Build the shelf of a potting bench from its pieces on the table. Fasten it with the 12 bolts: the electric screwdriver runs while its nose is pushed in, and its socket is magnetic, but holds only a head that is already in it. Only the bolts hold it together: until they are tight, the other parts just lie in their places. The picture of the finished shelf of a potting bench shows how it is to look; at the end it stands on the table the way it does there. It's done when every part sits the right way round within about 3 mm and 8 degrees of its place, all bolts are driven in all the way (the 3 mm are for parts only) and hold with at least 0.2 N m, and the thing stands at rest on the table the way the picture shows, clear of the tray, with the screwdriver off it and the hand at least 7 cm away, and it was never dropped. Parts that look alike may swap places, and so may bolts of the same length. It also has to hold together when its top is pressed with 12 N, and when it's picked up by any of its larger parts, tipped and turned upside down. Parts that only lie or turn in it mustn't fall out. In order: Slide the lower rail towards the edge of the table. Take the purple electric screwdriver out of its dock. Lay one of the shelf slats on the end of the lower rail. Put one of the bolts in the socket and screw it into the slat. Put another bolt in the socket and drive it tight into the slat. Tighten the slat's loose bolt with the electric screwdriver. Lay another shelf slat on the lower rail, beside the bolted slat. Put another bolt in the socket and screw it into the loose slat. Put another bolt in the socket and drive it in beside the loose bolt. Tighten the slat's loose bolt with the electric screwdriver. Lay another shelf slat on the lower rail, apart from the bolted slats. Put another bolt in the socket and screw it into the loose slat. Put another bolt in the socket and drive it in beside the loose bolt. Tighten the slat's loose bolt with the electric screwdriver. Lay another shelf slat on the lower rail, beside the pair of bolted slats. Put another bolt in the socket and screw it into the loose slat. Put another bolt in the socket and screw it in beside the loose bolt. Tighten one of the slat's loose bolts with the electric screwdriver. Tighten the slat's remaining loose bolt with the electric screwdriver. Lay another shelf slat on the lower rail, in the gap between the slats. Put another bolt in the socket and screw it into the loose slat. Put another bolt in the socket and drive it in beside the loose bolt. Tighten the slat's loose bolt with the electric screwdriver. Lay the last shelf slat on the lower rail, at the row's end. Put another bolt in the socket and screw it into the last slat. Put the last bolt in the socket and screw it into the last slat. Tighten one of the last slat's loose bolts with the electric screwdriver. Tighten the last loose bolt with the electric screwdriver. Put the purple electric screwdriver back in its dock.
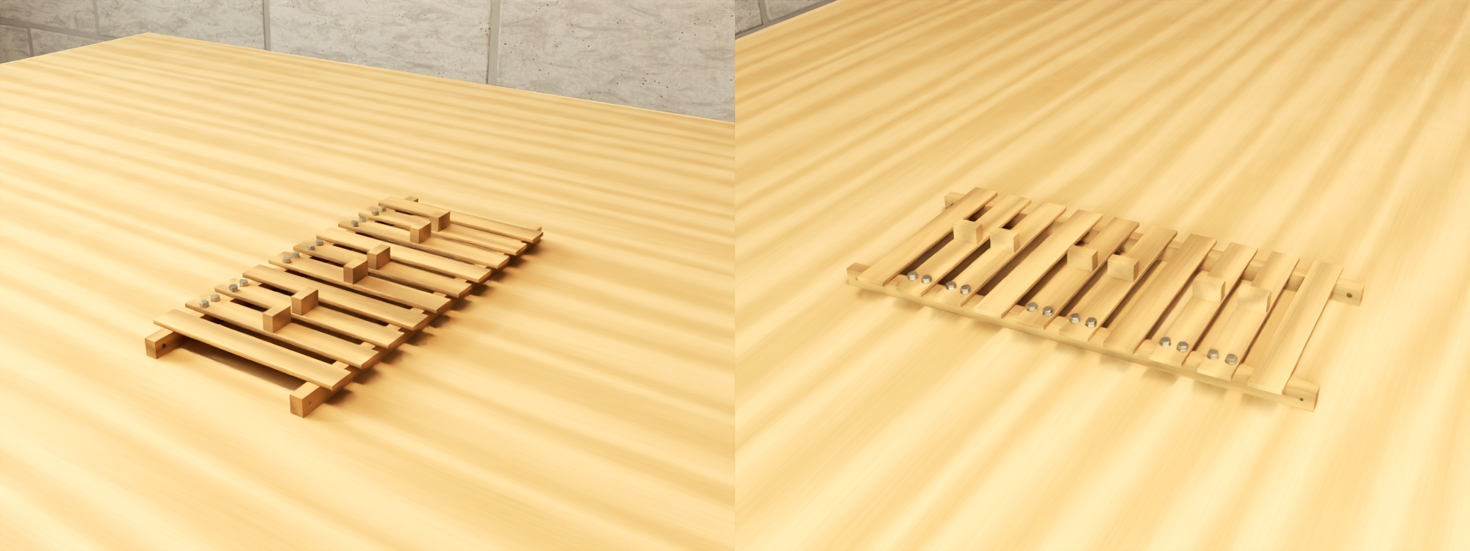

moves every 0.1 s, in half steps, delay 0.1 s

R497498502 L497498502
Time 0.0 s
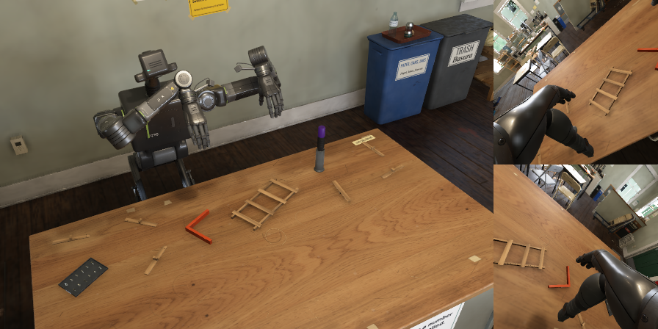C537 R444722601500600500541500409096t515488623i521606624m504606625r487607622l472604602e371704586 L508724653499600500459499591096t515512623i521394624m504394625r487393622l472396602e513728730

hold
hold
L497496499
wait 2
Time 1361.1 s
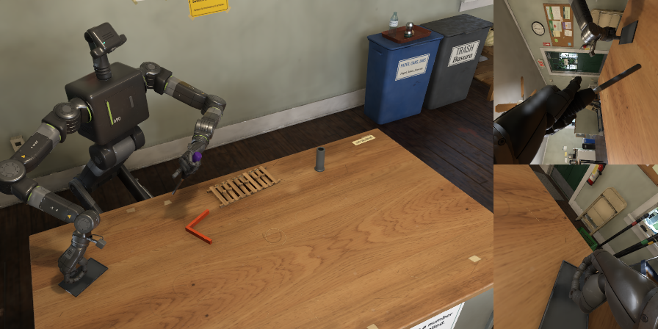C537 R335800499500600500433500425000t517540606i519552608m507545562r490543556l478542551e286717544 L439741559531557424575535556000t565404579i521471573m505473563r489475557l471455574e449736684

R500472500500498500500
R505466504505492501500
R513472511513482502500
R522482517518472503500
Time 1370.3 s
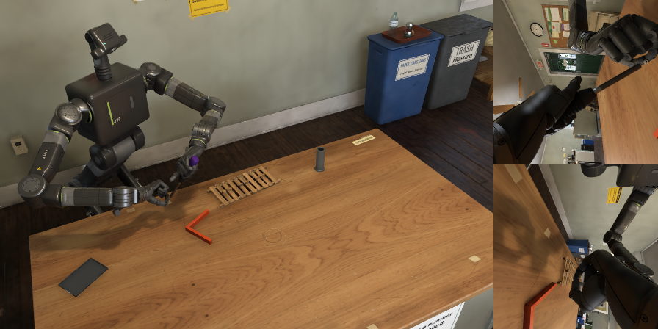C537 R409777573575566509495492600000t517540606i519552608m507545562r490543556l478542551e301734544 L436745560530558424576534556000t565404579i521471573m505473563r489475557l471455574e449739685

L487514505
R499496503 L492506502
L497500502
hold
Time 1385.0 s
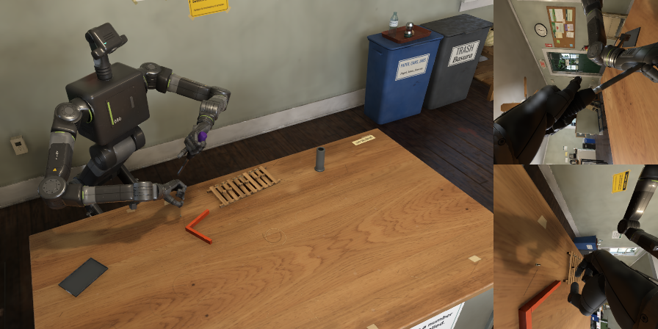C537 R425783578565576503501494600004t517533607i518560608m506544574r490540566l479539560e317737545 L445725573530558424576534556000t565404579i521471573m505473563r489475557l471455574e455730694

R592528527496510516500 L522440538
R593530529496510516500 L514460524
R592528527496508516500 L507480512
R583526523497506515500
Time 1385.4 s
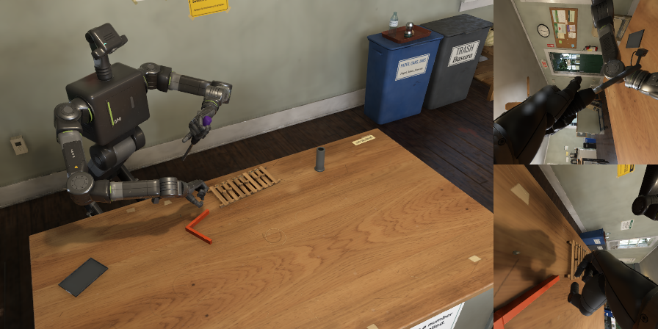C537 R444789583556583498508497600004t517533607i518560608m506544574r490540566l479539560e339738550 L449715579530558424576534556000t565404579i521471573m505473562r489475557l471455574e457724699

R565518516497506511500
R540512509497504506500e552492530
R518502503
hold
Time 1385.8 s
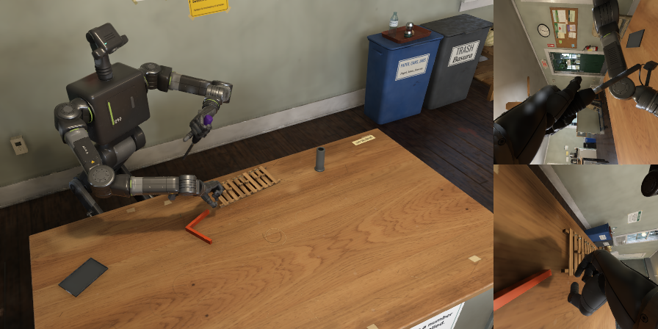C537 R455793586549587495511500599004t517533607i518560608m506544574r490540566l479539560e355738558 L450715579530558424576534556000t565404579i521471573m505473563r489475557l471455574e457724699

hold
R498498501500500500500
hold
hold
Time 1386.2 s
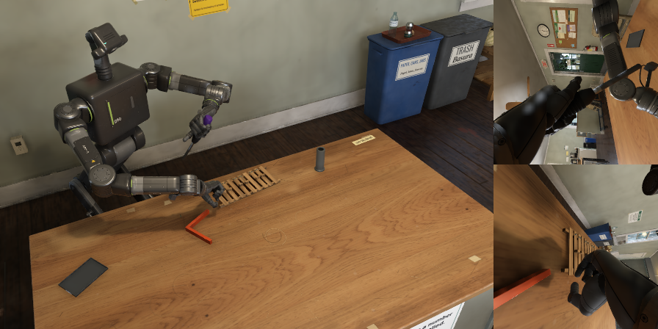C537 R456794586549587495511500599004t517533607i518560608m506544574r490540566l479539560e356737559 L450715579530558424576534556000t565404579i521471573m505473563r489475557l471455574e457724699

L497496502
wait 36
Ri500499500
R490500499502502503500t501501499i500499499
R477502497502504508500t501505498i501495498m500500499r500500499l500500499
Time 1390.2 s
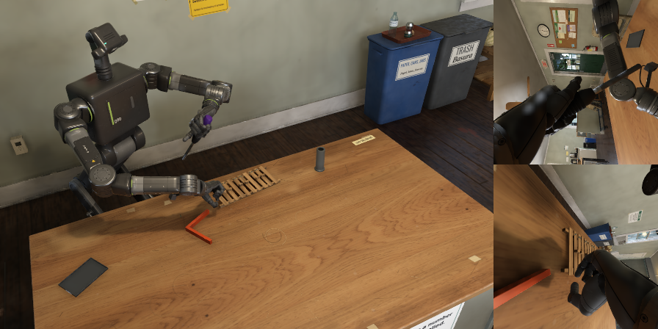C537 R456794586549587495511500599003t517533607i518560608m506544574r490540566l479539560e356737559 L450715579530558424576534556000t565404579i521471573m505473563r489475557l471455574e457724699

R457508493503506517500t501510495i501492495m500500497r500500497l501500497
R438514490505510525500t501514493i502488493
R426516488506512531500t501514492i502488493m500500497r500500497
R420518486508514534500t502510495i502491496m500500497r500500497l501500497
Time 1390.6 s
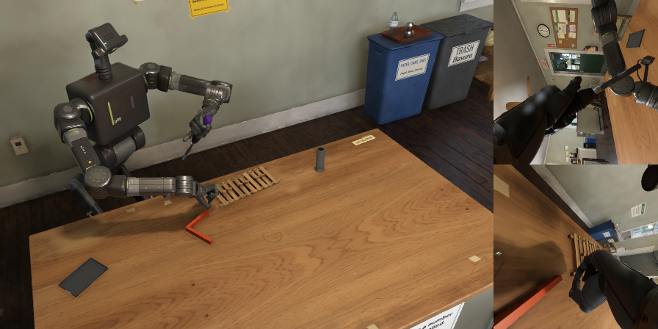C537 R446796584537593495516499599000t518542603i520553604m506544571r490540563l479539557e353737556 L450715579530558424576534556000t565404579i521471573m505473563r489475557l471455574e457724699

R419516487508514537500t502511494i502490495m500500497e472488479
R421518488508514537500t502512493i502489494m500500497r500500497
R427518489508512534500t502513493i503488494m500500497r500501497l500500498
R431518489508510530500t502513492m500500497l500500498
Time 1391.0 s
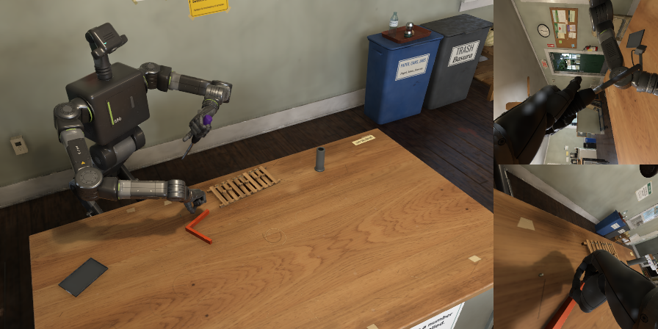C537 R430800581514599497526499597000t518542604i519553605m507544568r490540560l480539554e346735552 L450715579530558424576534556000t565404579i521471573m505473563r489475557l471455574e457724699

R447516492504508523500t502514492i503487493m500500497r500501497
R467512496501506513500t502515491i503487492m500500497l500501498
R484512500501502506500m500501498r500501498l500501499
R491512501i503486491m500501498l500501499
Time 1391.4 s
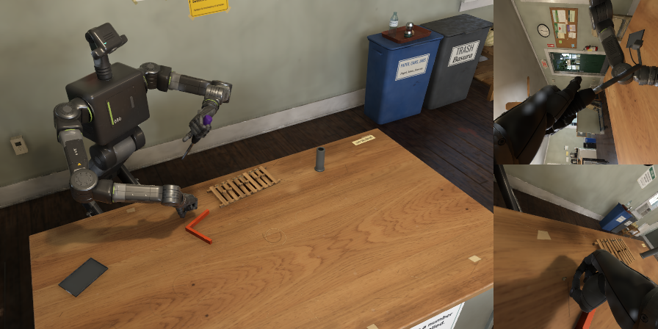C537 R420804580500600500531500595000t518542606i519552607m507544564r490541557l479540552e342735550 L450715579530558424576534556000t565404579i521471573m505473563r489475557l471455574e457724699

R497512502r500501499l500501499
R497512502t502515490r499501499
R495508503r499501499l500501500
R488504503t502516489l500501500
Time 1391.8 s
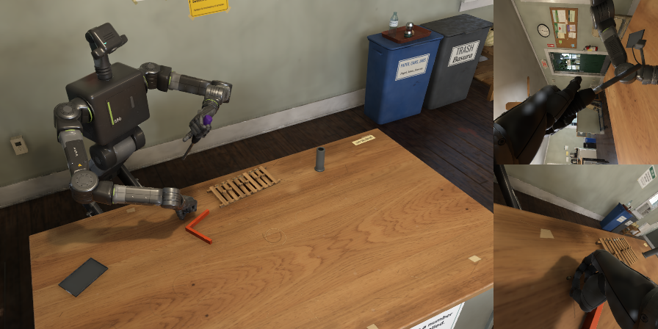C537 R419807580500600501531499595000t518542606i519552607m507545562r490542556l478541551e342737550 L450715579530558424576534556000t565404579i521471573m505473563r489475557l471455574e457724699

R484498505r500501500e491494492
R481498507
R483496507
R483496507
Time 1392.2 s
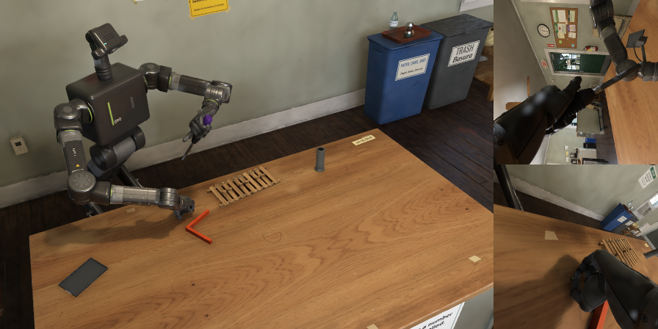C537 R417807581500600501531500595000t518542606i519552607m507545562r490543556l478542551e340736549 L450715579530558424576534556000t565404579i521471573m505473563r489475557l471455574e457724699

R485492506t502514491i503488492m500500501r500500501l500500501
R487488505t501508495i501493496m500499505r500499502l501498504
R492478502t500496500i499504500m500498506r500498505l501498506
R497468502t500492501i499508501m500499510r500498508l501498506
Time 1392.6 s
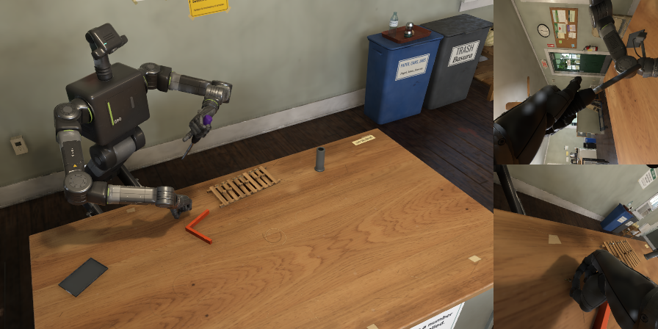C537 R414806582500600501531500595000t518542606i519552607m507544565r490542558l478541553e337736548 L450715579530558424576534556000t565404579i521471573m505473563r489475557l471455574e457724699

R500470500l500499504
Rr500499505l500499503
R498494501t500498500r500500502l500500502
hold
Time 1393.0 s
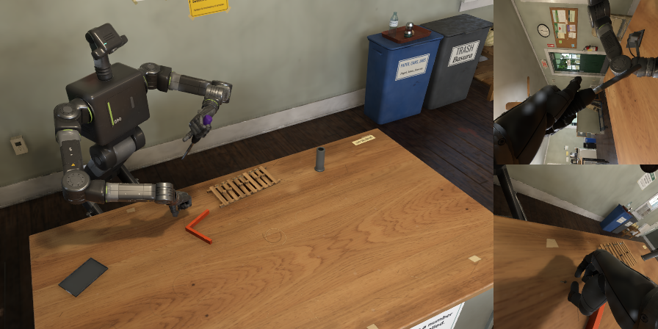C537 R414801581500600501531499595002t518534607i518560608m507543574r490540566l478539559e336734547 L450715579530558424576534556000t565404579i521471573m505473563r489475557l471455574e457724699

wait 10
R501492502
R502478503
R516470504499498494500
R541474506496494481500
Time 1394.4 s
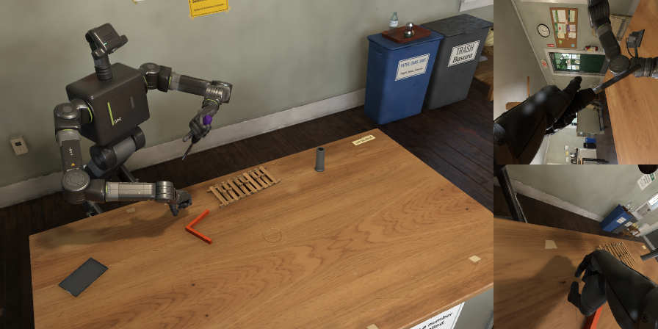C537 R414799582500600501531499595002t518534606i518560608m507543574r490540566l479539560e336733547 L450715579530558424576534556000t565404579i521471573m505473563r489475557l471455574e457724699

R562482510493490472500
R573486513493486467500e534502515
R576488511492486466500
R580488514492486463500
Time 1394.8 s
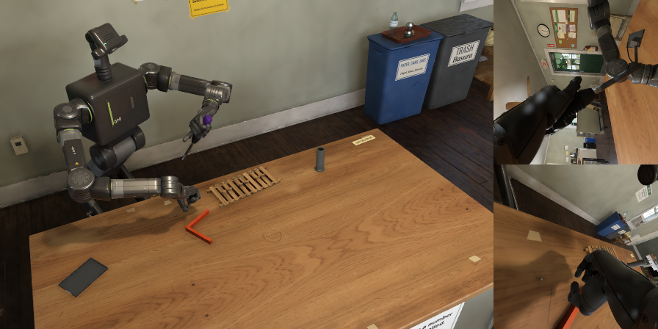C537 R428796583518598497523498597002t518534606i518560608m507543574r490540566l479539560e341733548 L450715579530558424576534556000t565404579i521471573m505473563r489475557l471455574e457724699

R579492517492488463500
R579494517492488466500
R570494513492490470500
R551492508494492478500
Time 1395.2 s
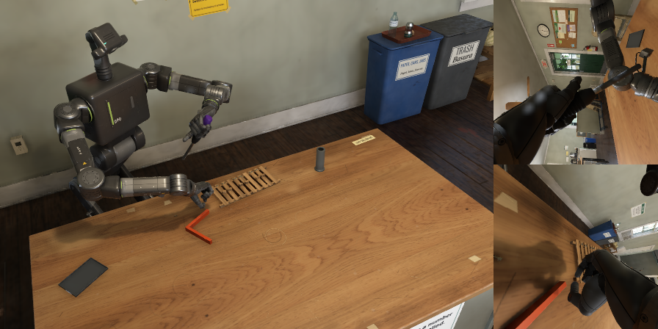C537 R444794586541591495514499599002t518534606i518560608m507543574r490540566l479539560e348736553 L450715579530558424576534556000t565404579i521471573m505473563r489475557l471455574e457724699

R532492503496494486500
hold
hold
R498496501
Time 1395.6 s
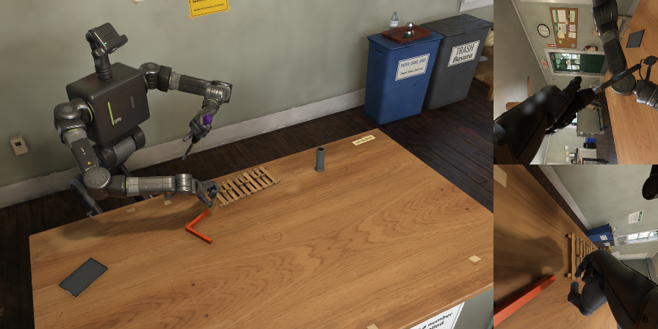C537 R451793586549587495511500599002t518534606i518560608m507543574r490540566l479539560e352738556 L450715579530558424576534556000t565404579i521471573m505473563r489475557l471455574e457724699

hold
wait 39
R492498502
R482502501500498504500
R463504501501494513500
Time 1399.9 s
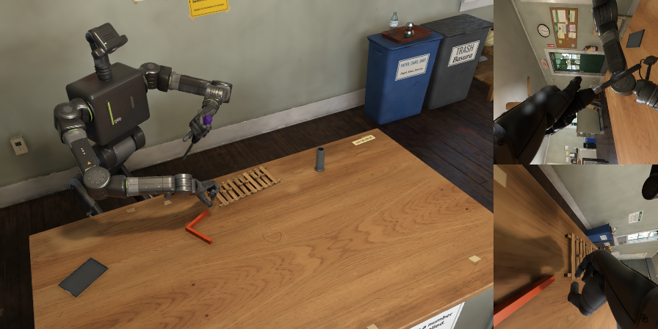C537 R450793587549587495511500599002t518534606i518560608m507543574r490540566l479539560e352738556 L450715579530558424576534556000t565404579i521471573m505473563r489475557l471455574e457724699

R443508498500490523500e491484489
R427510498501488530500
R419514503500486532500
R417516504499486535500
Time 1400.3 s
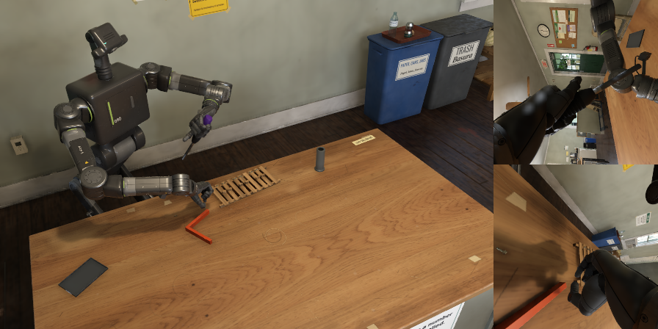C537 R441795586537593497505501600002t518534606i518560608m507543574r490540566l479539560e349736554 L450715579530558424576534556000t565404579i521471573m505473563r489475557l471455574e457724699

R418516502499486535500
R419516501501486534500
R423516499500486532500e494492494
R436512500500488528500
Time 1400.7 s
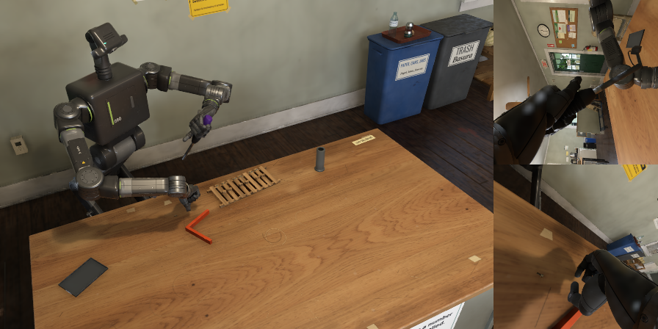C537 R424799587515599500495501600002t518534606i518560608m507543574r490540566l479539560e346735552 L450715579530558424576534556000t565404579i521471573m505473563r489475557l471455574e457724699

R453508499499492522500
R470506501501496513500
hold
hold
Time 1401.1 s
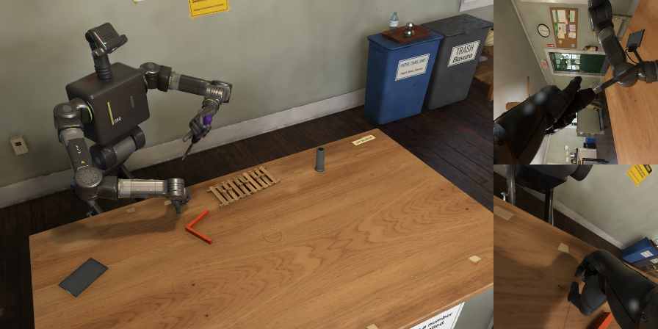C537 R413802586500600500489500599002t518534606i518560608m507543574r490540566l479539560e346734551 L450715579530558424576534556000t565404579i521471573m505473563r489475557l471455574e457724699

hold
hold
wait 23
R497500499
R494504494
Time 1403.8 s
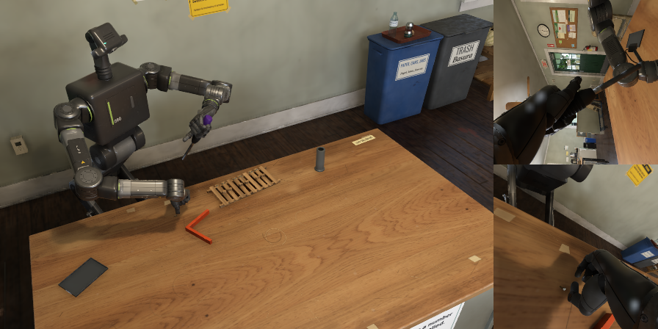C537 R413802586500600501489499599002t518534606i518560608m507543574r490540566l479539560e346734551 L450715579530558424576534556000t565404579i521471573m505473563r489475557l471455574e457724699

R492510486
R489514481
R488516479
R489516485
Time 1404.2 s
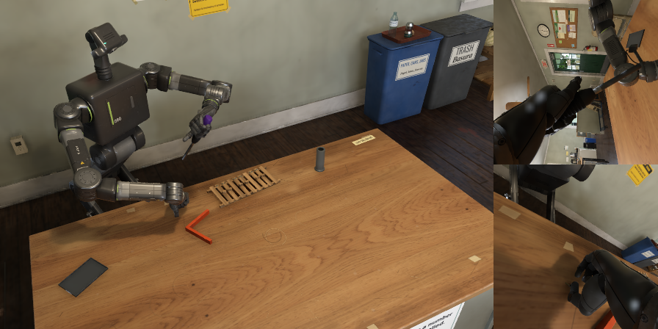C537 R411804584500600501489499599002t518534606i518560608m507543574r490540566l479539560e345735551 L450715579530558424576534556000t565404579i521471573m505473563r489475557l471455574e457724699

R493514492
R496512498
R498510501
R499506503
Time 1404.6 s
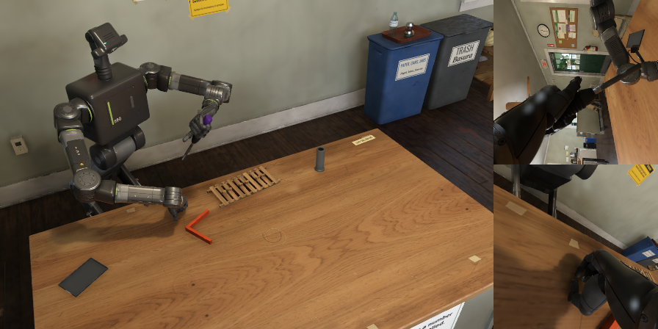C537 R410807582500600501489499599002t518534606i518560607m507543574r490540566l479539560e344736551 L450715579530558424576534556000t565404579i521471573m505473563r489475557l471455574e457724699

hold
hold
hold
Rt500505500i500496501
hold
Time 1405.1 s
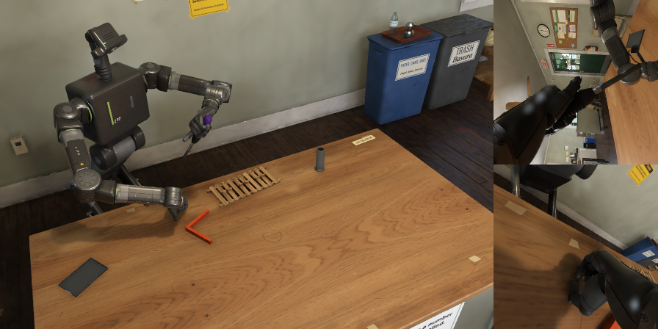C537 R410807582500600501489499599002t518534606i518559607m507543574r490540566l479539560e344737551 L450715579530558424576534556000t565404579i521471573m505473563r489475557l471455574e457724699

hold
Ri500496501
hold
Rt500499499i500498499
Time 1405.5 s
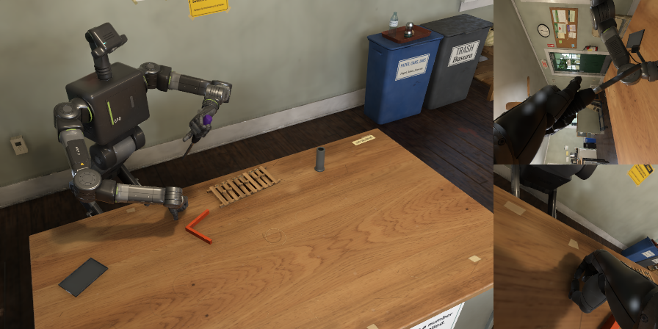C537 R411807582500600501489499599000t518539606i519556607m507543574r490540566l479539560e344737551 L450715580530558424576534556000t565404579i521471573m505473563r489475557l471455574e457724699

R500500496t501506495i502493495m500500498r500500498l500500498
R501494497t502512492i503488492m500500497r500500497l501500497
R500482500t502514492i503487492m500500497
R499472503t502513493i503487493m500500497r500500497l501501497
